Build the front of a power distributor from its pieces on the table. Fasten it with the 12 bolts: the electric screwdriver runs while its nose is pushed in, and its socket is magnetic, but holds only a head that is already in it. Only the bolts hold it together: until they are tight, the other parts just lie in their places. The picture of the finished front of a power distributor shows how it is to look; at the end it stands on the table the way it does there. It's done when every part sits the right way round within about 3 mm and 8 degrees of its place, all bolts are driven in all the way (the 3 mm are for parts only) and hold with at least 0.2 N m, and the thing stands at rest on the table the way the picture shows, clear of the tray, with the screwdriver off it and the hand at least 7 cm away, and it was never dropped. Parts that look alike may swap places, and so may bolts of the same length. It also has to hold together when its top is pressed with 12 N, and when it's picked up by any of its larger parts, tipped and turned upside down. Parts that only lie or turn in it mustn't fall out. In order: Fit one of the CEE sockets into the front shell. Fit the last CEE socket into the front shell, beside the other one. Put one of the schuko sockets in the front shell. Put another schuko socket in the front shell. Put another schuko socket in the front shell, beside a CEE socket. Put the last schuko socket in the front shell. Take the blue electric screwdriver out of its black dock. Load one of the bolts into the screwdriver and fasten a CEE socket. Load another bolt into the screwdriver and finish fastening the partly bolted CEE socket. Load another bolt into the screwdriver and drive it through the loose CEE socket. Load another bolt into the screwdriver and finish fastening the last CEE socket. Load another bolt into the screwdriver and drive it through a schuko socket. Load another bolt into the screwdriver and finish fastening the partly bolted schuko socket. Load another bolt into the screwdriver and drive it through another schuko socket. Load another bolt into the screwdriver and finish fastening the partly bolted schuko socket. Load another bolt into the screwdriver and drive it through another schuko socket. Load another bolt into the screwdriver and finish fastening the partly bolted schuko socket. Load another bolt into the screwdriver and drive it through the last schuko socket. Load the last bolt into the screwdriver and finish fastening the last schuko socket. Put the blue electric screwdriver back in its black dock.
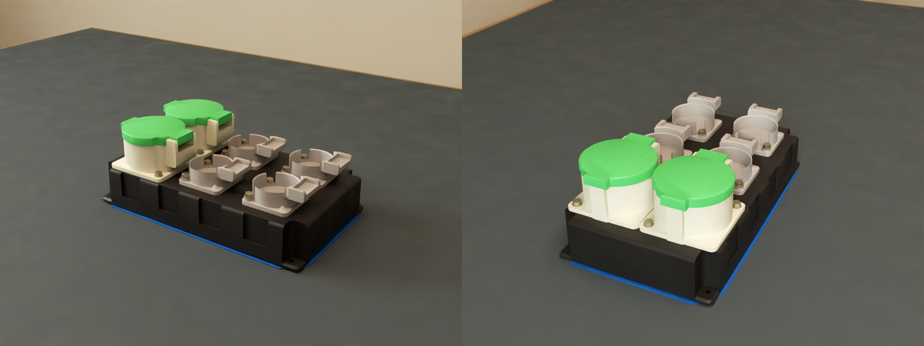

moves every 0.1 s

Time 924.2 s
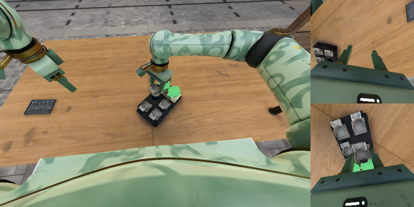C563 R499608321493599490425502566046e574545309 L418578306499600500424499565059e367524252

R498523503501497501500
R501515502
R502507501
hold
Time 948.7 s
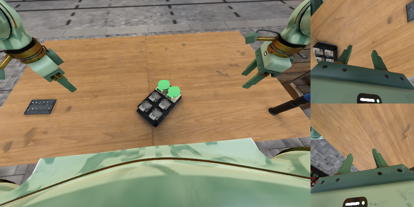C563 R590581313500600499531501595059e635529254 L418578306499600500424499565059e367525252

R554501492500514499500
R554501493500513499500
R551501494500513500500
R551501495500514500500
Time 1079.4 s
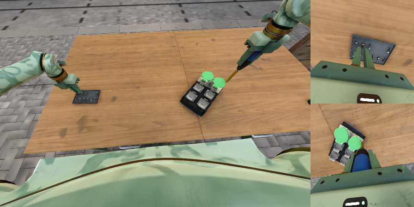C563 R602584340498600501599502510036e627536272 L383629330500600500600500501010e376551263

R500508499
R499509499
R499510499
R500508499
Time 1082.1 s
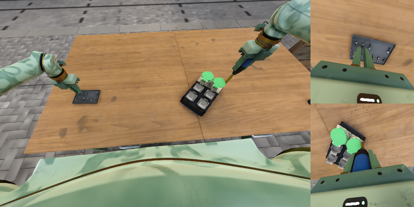C563 R601592340498600501599502510036e627538272 L383629330500600500600500501010e376551263

R500503500501500501500
R500503500
R499503500501500501500
R499503500
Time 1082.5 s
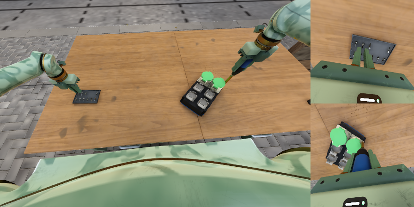C563 R602594340497600501599503510036e627539271 L383629330500600500600500501010e376551263

R500503500
R500503500
R500503500500500500500
hold
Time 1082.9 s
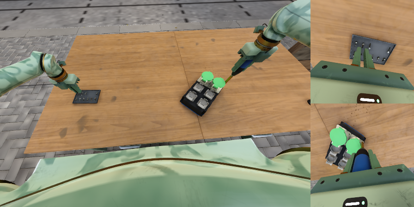C563 R602594340497600501599503510036e627539271 L383629330500600500600500501010e376551263

hold
R500502499500500500500
R500499500
hold
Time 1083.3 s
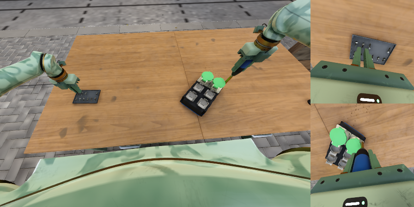C563 R602594340497600501599503510036e627539271 L383629330500600500600500501010e376551263

hold
hold
hold
hold
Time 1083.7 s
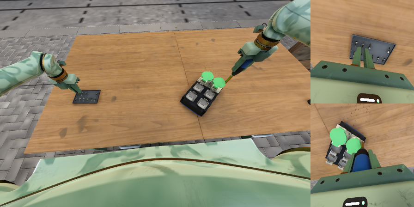C563 R602594340497600501599503510036e627539272 L383629330500600500600500501010e376551263

hold
hold
hold
hold
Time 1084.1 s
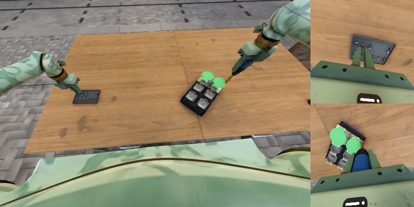C563 R602594340497600501599503510036e627539272 L383629330500600500600500501010e376551263

hold
hold
hold
hold
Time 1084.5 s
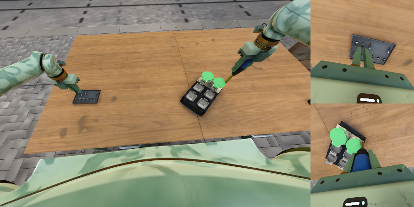C563 R602594340497600501599503510036e627539272 L383629330500600500600500501010e376551263

hold
hold
hold
hold
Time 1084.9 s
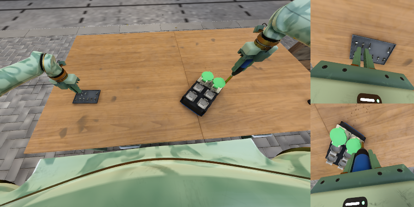C563 R602594340497600501599503510036e627539272 L383629330500600500600500501010e376551263

hold
hold
hold
hold
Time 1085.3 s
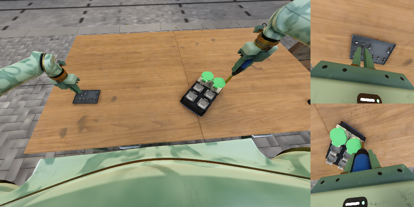C563 R602594340497600501599503510036e627539272 L383629330500600500600500501010e376551263

hold
hold
hold
hold
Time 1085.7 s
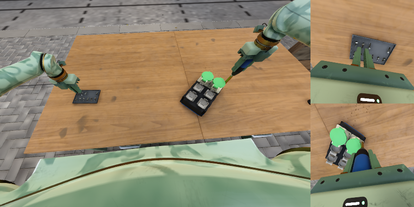C563 R602594340497600501599503510036e627539272 L383629330500600500600500501010e376551263

hold
hold
hold
hold
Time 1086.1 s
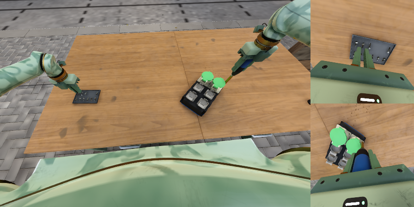C563 R602594340497600501599503510036e627539272 L383629330500600500600500501010e376551263

hold
hold
hold
hold
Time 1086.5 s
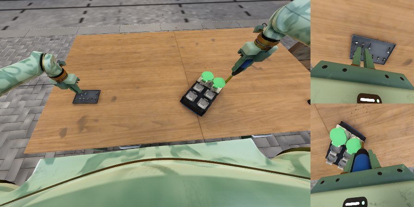C563 R602594340497600501599503510036e627539272 L383629330500600500600500501010e376551263

hold
hold
hold
hold
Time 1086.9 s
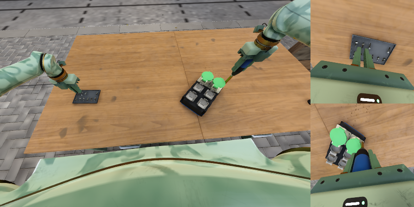C563 R602594340497600501599503510036e627539272 L383629330500600500600500501010e376551263

hold
hold
hold
hold
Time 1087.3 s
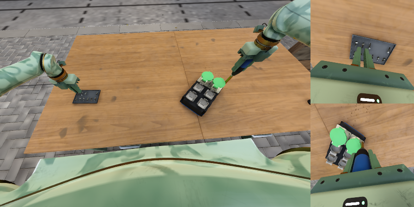C563 R602594340497600501599503510036e627539272 L383629330500600500600500501010e376551263

hold
hold
hold
hold
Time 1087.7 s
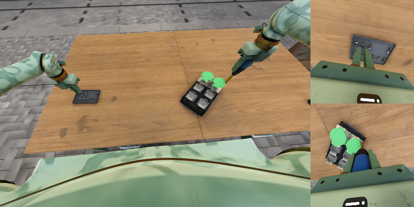C563 R602594340497600501599503510036e627539272 L383629330500600500600500501010e376551263

hold
hold
hold
hold
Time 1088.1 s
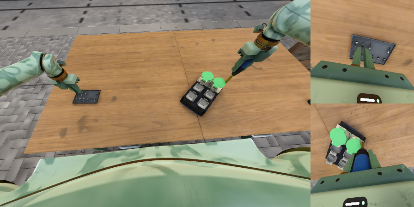C563 R602594340497600501599503510036e627539272 L383629330500600500600500501010e376551263

hold
hold
hold
hold
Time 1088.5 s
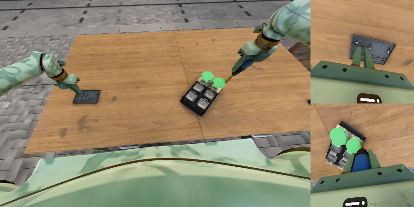C563 R602594340497600501599503510036e627539272 L383629330500600500600500501010e376551263

hold
hold
hold
hold
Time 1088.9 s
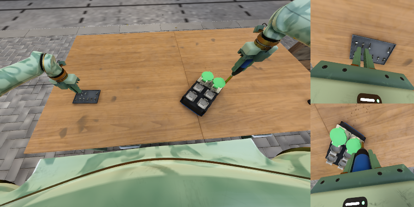C563 R602594340497600501599503510036e627539272 L383629330500600500600500501010e376551263

hold
hold
hold
hold
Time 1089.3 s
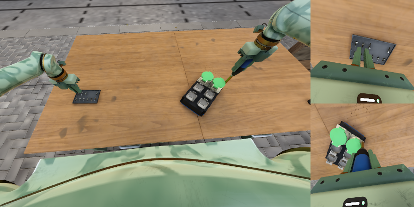C563 R602594340497600501599503510036e627539272 L383629330500600500600500501010e376551263

hold
hold
hold
hold
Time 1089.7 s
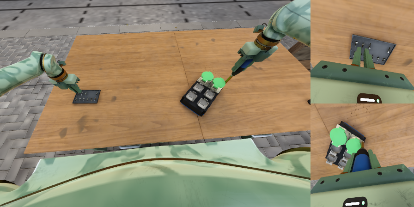C563 R602594340497600501599503510036e627539272 L383629330500600500600500501010e376551263

hold
hold
hold
hold
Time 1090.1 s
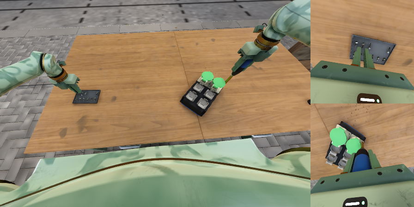C563 R602594340497600501599503510036e627539272 L383629330500600500600500501010e376551263

hold
hold
hold
hold
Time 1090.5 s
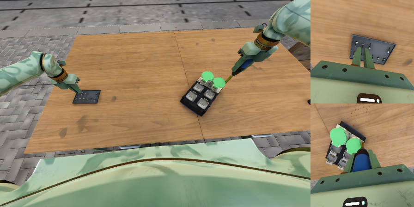C563 R602594340497600501599503510036e627539272 L383629330500600500600500501010e376551263

hold
hold
hold
hold
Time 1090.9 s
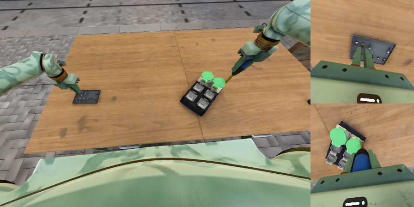C563 R602594340497600501599503510036e627539272 L383629330500600500600500501010e376551263

R500502500
R500503500
R500504500
hold
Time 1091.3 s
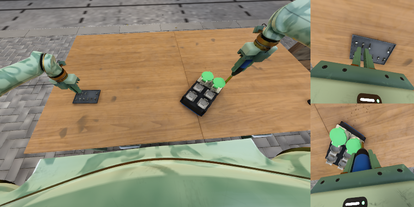C563 R602594340497600501599503510036e627539272 L383629330500600500600500501010e376551263

hold
hold
hold
hold
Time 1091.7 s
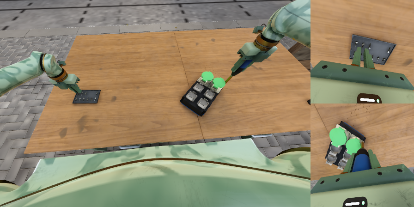C563 R602594340497600501599503510036e627539272 L383629330500600500600500501010e376551263

hold
R500503500
R500504500
R500504500
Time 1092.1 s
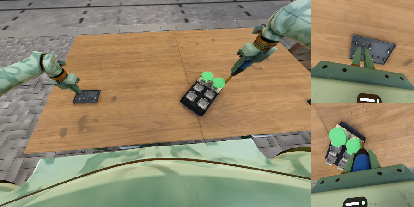C563 R602595340497600501599503510036e627539272 L383629330500600500600500501010e376551263

hold
R500504500
hold
R500504500
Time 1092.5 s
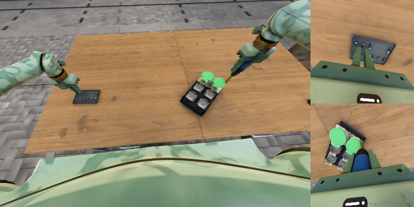C563 R602595340497600501599503510036e627539272 L383629330500600500600500501010e376551263

R500504500
R501504500
R501505500
hold
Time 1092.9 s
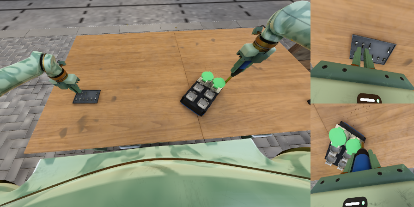C563 R602595340497600501599503510036e627539272 L383629330500600500600500501010e376551263

R500504500
R500504500
hold
R500505500
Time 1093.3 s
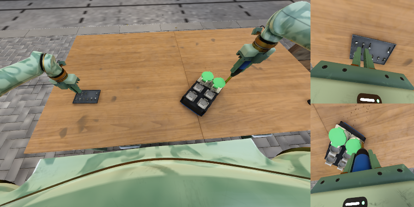C563 R602596340497600501599503510036e627539272 L383629330500600500600500501010e376551263

hold
hold
hold
R501505500
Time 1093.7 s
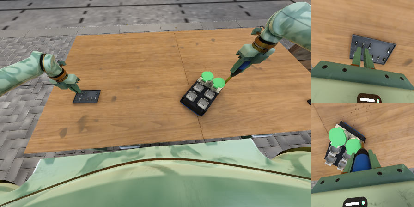C563 R602596340497600501599503510036e627540272 L383629330500600500600500501010e376551263

hold
L500501500
L501504500
L501507500500499500500
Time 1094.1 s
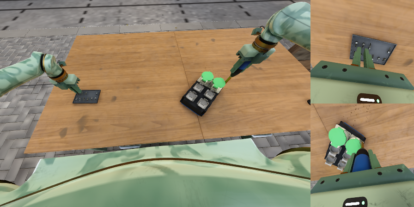C563 R602596340497600501599503510036e627540272 L383629330500600500600500501010e376551263

L501512500
L501515499500499500500
L501512499
L500507500500499500500
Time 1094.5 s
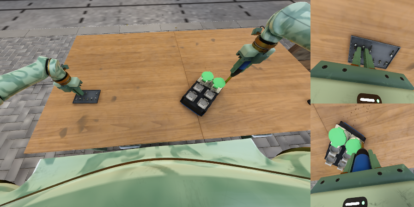C563 R602596340497600501599503510036e627540272 L383635330500600500600500502010e377554264

L500506500
L501506500
hold
R500505500
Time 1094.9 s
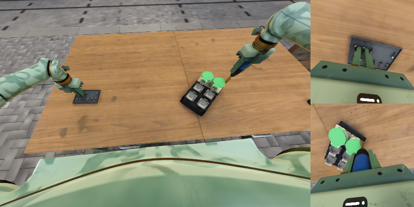C563 R602596340497600501599503510036e627540272 L383637330500600500600500503010e378555264

L501502501500500500490
hold
hold
hold
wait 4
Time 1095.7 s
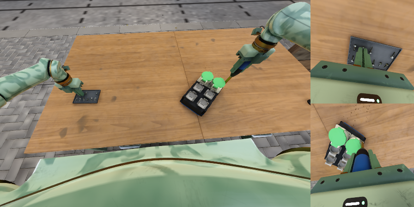C563 R602596340497600501599503510036e627540272 L383637330500600500600500503003e378555264

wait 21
R500504500 L500501500
R500499500 L500499500
R500492500 L501495500
R498478499 L504487500500502498500
R495462498 L509480500501504496500
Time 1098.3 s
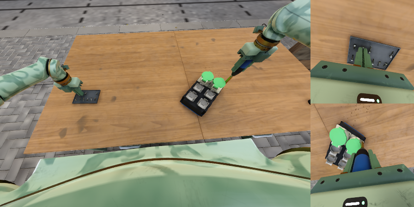C563 R601592340497600501599503510036e627538271 L383634330501600500600499502003e377554263

R485456497 L517477498502507493500
R472464498 L526478498503511490500
R461476498 L533483499504514486500
R452485497 L539489500506516484500
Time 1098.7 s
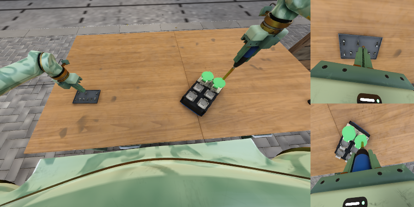C563 R591578339497600501599503510036e625534275 L393626330515599504598486487003e374551260

R447492496 L542493500507517483500
R446494497 L544494500509517483500
R446494496 L545495500510517482500
R446494494 L545494500512516482500
